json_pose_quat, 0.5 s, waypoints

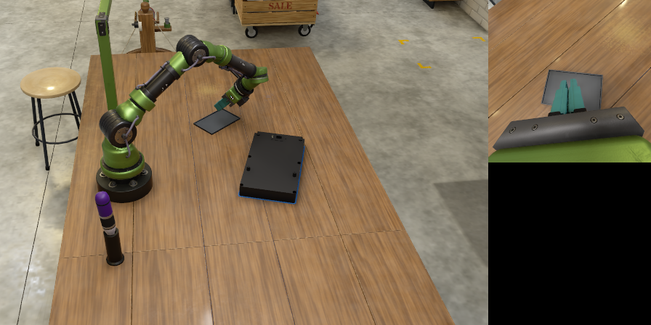R 332 325 833, -55 38 -74, 56 83 0, 6. Camera 143 -1389 1902, 13 78 -61, 99 -14 3
{"arm": {"position": [0.332, 0.325, 0.833], "rotation": [0.342, -0.273, -0.893, -0.107], "gripper": 0.006}}

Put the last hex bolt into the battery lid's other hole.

{"arm": {"position": [0.410, 0.189, 0.863], "rotation": [0.317, -0.427, -0.830, -0.167], "gripper": 0.000}}
